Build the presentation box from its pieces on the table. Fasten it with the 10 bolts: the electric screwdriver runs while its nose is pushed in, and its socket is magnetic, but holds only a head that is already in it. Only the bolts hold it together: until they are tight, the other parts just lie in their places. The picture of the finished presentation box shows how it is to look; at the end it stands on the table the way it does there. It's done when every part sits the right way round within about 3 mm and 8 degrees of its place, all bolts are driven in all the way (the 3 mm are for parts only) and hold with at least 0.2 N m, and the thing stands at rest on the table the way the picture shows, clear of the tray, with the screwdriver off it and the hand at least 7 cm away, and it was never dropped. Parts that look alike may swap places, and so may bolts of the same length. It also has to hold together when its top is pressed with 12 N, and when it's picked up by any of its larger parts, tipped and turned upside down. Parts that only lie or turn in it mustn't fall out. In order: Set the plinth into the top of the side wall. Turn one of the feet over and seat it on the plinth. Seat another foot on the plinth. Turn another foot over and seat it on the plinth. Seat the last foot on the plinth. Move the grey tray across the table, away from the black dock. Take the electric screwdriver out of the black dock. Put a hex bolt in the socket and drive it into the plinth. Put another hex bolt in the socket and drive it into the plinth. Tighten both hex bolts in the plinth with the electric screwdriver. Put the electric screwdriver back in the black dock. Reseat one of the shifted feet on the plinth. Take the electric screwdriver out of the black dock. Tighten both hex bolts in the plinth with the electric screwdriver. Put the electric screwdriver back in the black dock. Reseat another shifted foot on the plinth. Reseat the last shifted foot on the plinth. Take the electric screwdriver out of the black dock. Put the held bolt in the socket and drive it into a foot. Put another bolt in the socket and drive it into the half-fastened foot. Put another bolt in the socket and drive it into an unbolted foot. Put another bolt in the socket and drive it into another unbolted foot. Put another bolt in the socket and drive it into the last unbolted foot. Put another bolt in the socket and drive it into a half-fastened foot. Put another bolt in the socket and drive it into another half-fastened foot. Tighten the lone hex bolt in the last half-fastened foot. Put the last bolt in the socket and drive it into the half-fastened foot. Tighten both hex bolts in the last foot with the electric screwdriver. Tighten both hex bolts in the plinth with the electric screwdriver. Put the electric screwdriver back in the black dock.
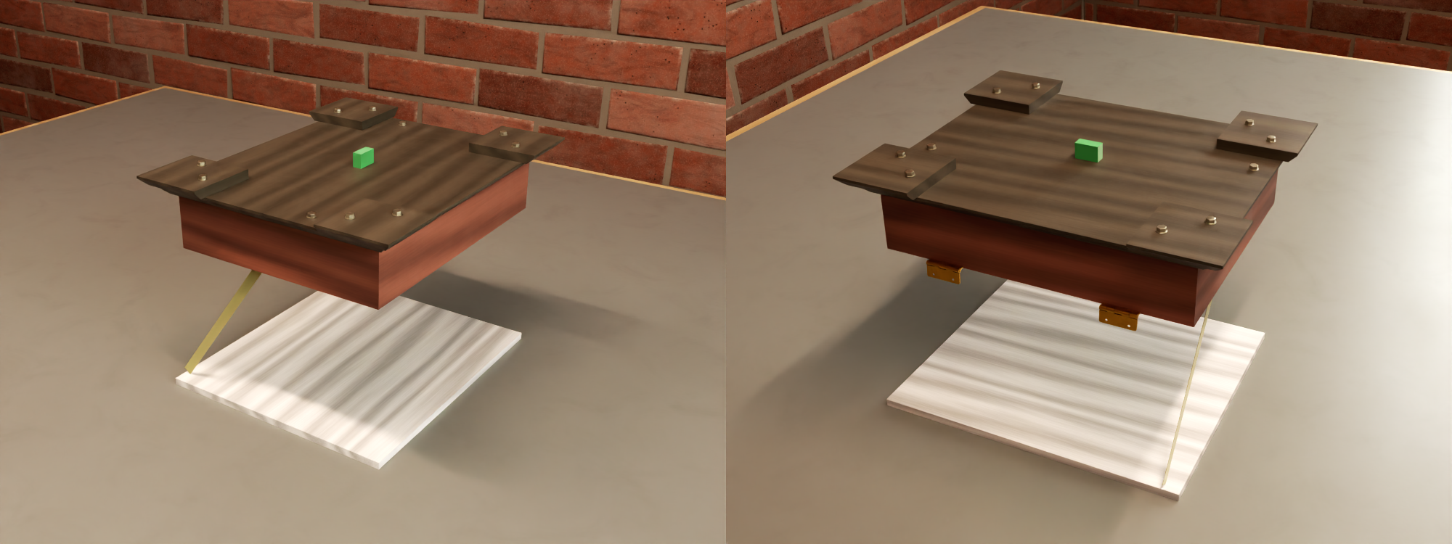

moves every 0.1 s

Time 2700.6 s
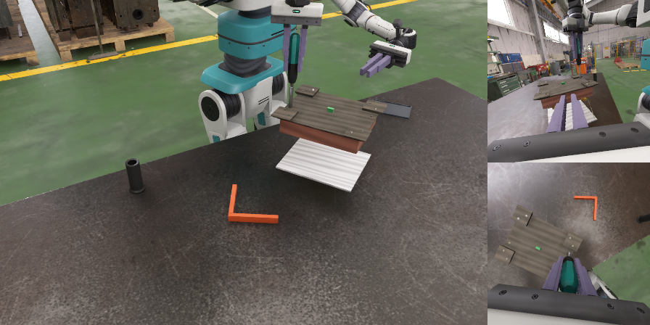C537 R534627525498600493403500524027e464562505 L596647565431514429428500569013e611637681

hold
hold
R500499500500500500500
hold
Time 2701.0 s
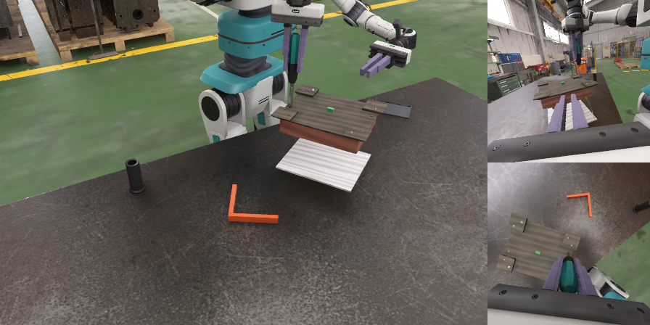C537 R534627525498600493405500532027e465562505 L596648565431514429428500569013e611637681

R500499500
hold
hold
hold
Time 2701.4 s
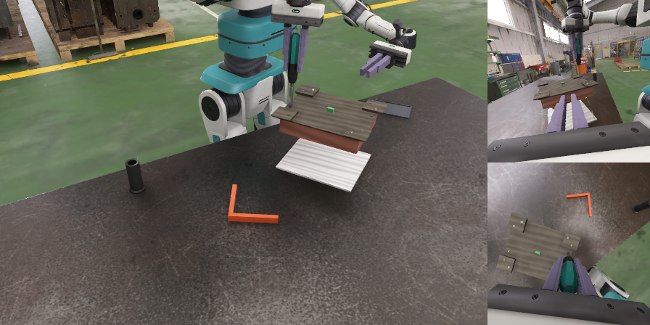C537 R534627525498600493405500532027e465562505 L596648565431514429428500569013e611637681

hold
hold
R500498500
R500496500
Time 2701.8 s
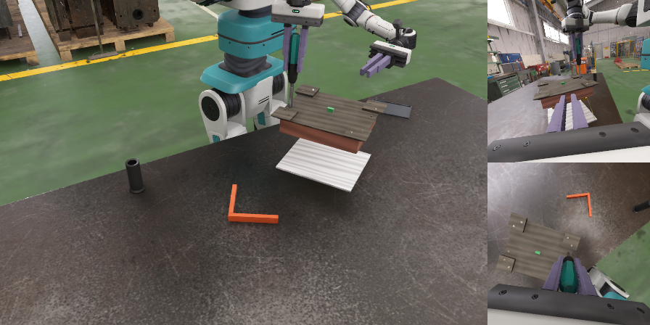C537 R534627525498600493405500532027e465562505 L596648565431514429428500569013e611637681

R500495500499497500500
R500494500500492500500
R499497501501479502500
R499499501501465503500
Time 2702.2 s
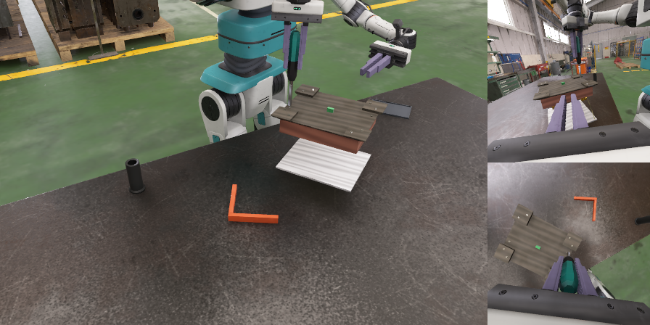C537 R533625525497600492400498509027e465562505 L596648565431514429428500569013e611637681

R500499500502456503500
R500499500502453504500e501502499
R500500500502452504500
R501499500502451503500
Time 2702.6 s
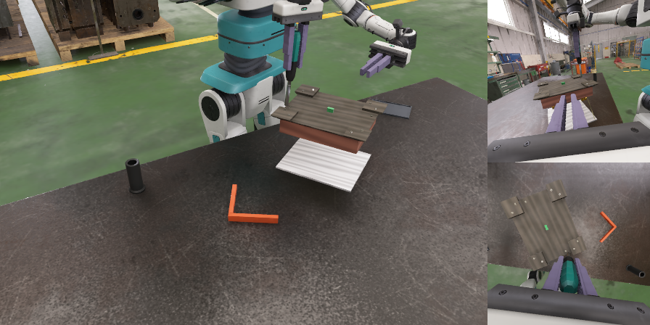C537 R534625525497600493420493441027e465563505 L596648565431514429428500569013e611637681

R500499500503451503500
R499499501503451504500e501503499
R499500501502451503500
R500500501502451503500
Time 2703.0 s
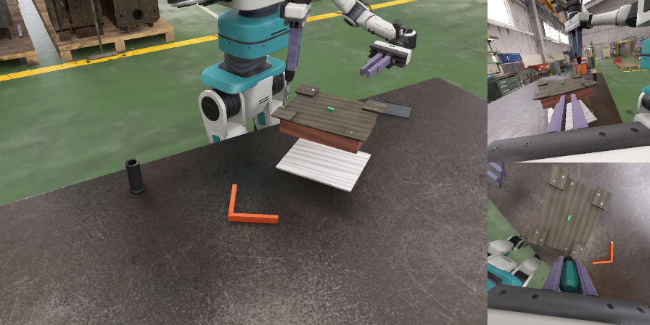C537 R533625525496600494482494402027e466566504 L596648565431514429428500569013e611637681

R500499500503451503500
R500499500503451503500e501502499
R500499500503451503500
R500499501503451503500
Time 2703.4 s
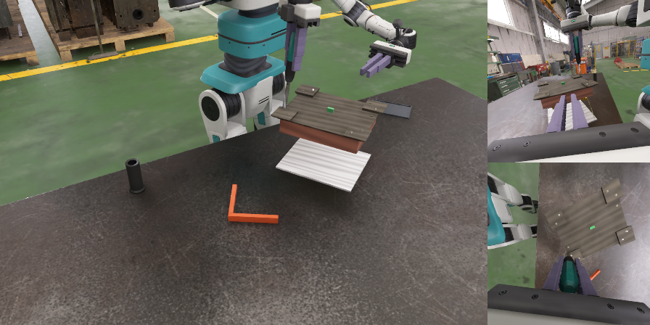C537 R534625525495600496555499416027e467568503 L596648565431514429428500569013e611637681

R500500500503451502500
R500499500503451502500e500503499
R499499500503451503500
R500499500503451503500
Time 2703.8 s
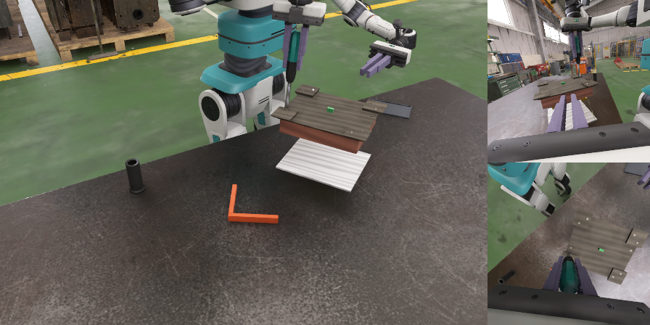C537 R534625525494600497597505476027e467570503 L596648565431514429428500569013e611637681

R500499500504451502500
R500499500504451502500e501502499
R500499501504451502500
R501500502504450502500
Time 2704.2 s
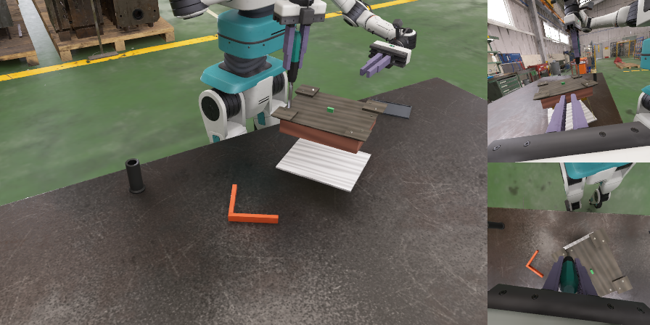C537 R534625525493600499587507549027e468572502 L596648565431514429428500569013e611637681

R501500501504450501500
R500499500504451501500e501502500
R499499501503452501500
R500498501503454501500
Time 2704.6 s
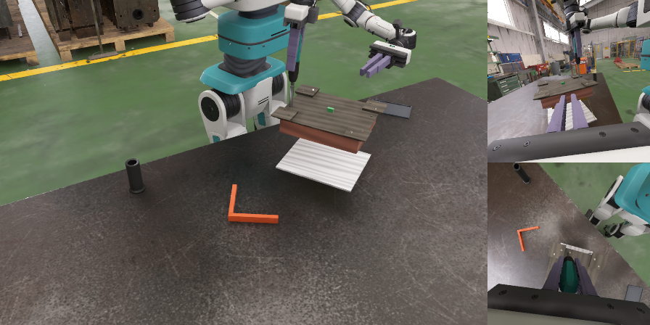C537 R534625526493600499530503595027e469574502 L596648565431514429428500569013e611637682

R500499501503464501500
R500500500502476501500
R500500500501488500500
R500500500
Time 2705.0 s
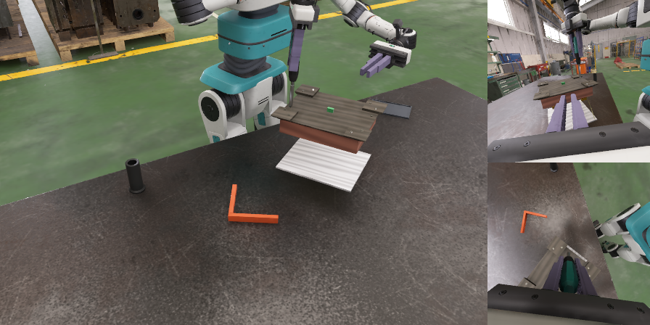C537 R534626526492600499499501600027e470575502 L596648565431514429428500569013e611637682

hold
R500500500500500500500
hold
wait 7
R501500500
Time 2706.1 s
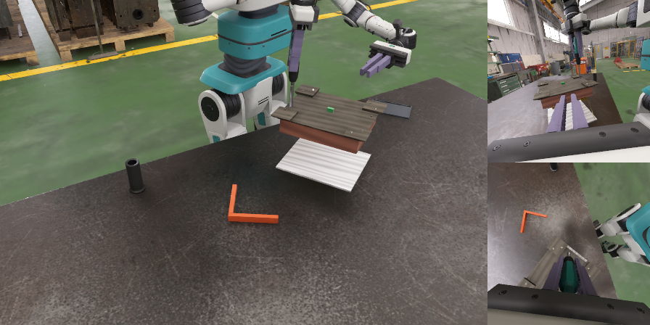C537 R534626526492600499499501600027e470575502 L596648565431514429428500569013e611637682

R501501500500505500500
R500502501500518500500e497497500
R499502501500529500500
R499502502500532500500
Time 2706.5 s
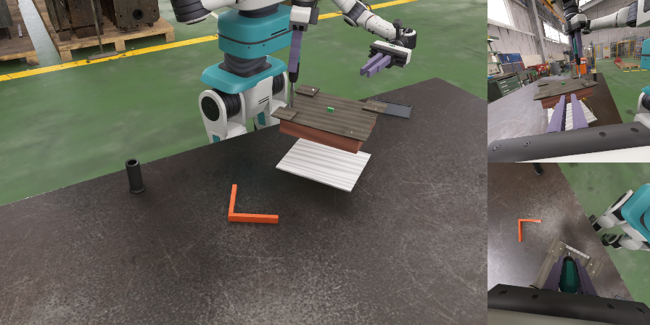C537 R534626526492600501524501597027e469574502 L596647565431514429428500569013e611637681

R499502502501532500500
R500502501501533500500
R500502501501533500500
R500501500500533500500e494497501
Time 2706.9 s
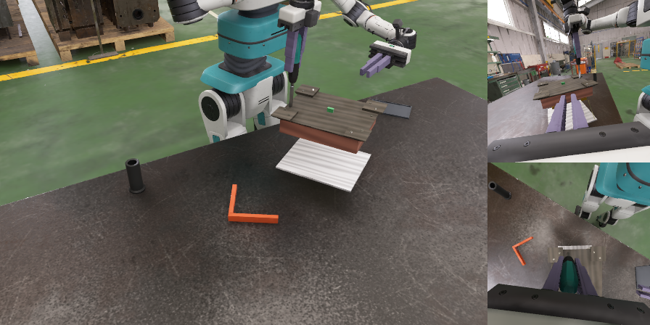C537 R534626526494600505568501574027e467575502 L596648565431514429428500569013e611637681

R501501500500533500500
R502499500500532500500
R502499500500532500500
R502499499500533500500
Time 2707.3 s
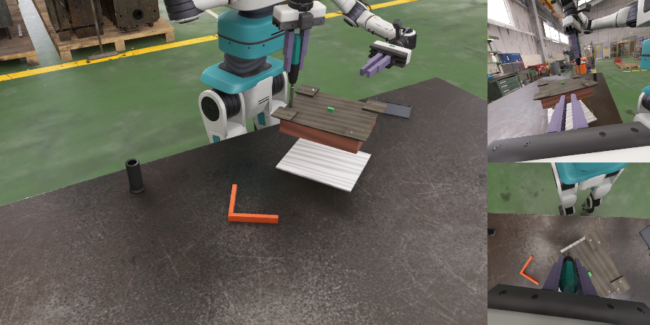C537 R535627526497600508595501532027e465574502 L596648565431514429428500569013e611637682

R501499500499533499500e493496501
R500499500499533499500
R500499500500533499500
R500499500500533500500
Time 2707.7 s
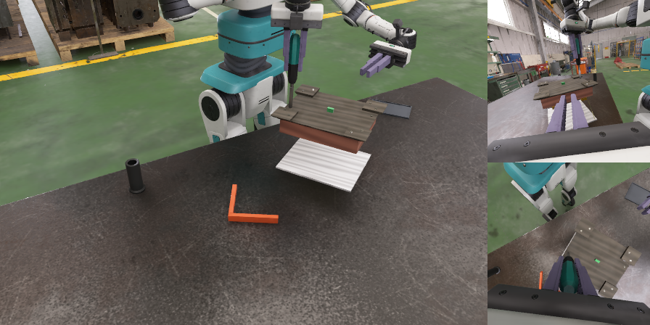C537 R535627526501600508598500481027e462573503 L596648565431514429428500569013e611637681

R500499500500532500500
R500499499500532500500e494496502
R500499498500533501500
R501499498500533501500
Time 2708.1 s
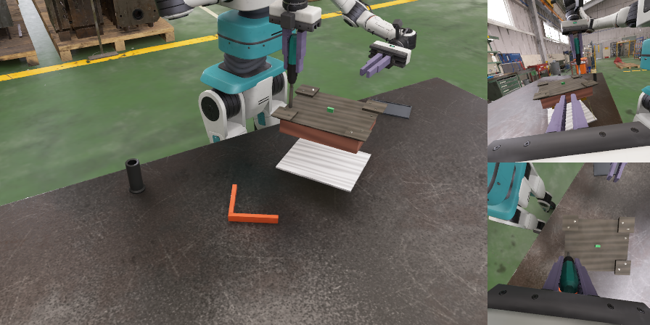C537 R535627526505600507577500436027e459572503 L596648565431514429428500569013e611637682

R500499498499533501500
R500500499499532500500
R500500499499532500500
R500499499499533501500e499494501
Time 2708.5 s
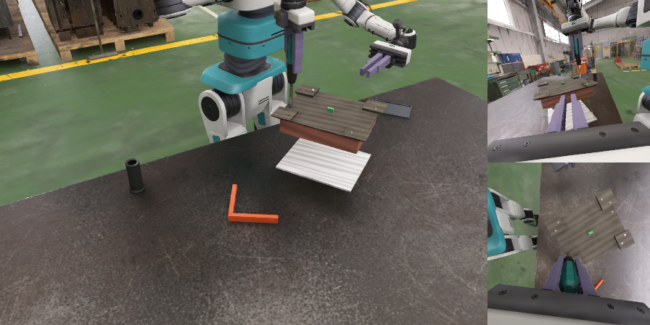C537 R535627525508600504537501407027e458572504 L596648565431514429428500569013e611637682

R499499500499533501500
R499499500499533500500
R498499499500533500500
R498499499500533501500
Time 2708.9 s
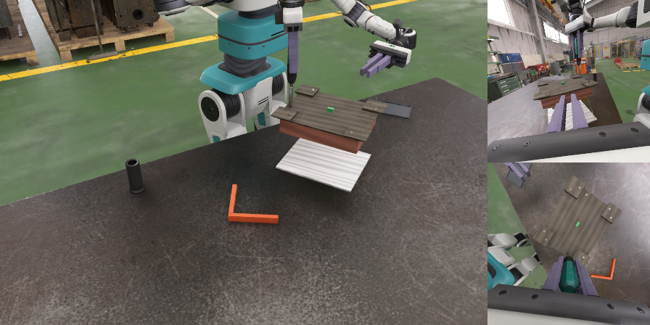C537 R535627525509600499487500401027e458570504 L596648565431514429428500569013e611637682

R499499499500533501500
R499499498500533501500e504493500
R499499498500533501500
R500499499500533501500
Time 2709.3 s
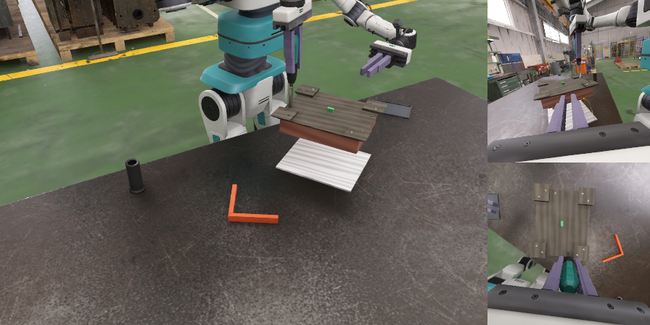C537 R534627525507600496440501420027e459568504 L596647565431514429428500569013e611636681

R500499500499532501500
R499499500499532501500
R498499501500533500500e505493501
R498499501500533500500
